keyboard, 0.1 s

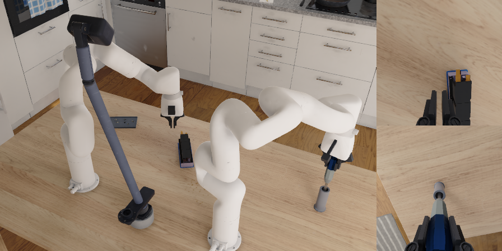R 533 993 1107, 0 100 0, -75 0 66, 29. L -75 1112 1521, 1 100 0, 100 -1 -1, 8. Camera 1240, 0 60 80, 100 0 0

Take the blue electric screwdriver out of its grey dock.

R> r19 x29 L> a19 r1 w9 e2
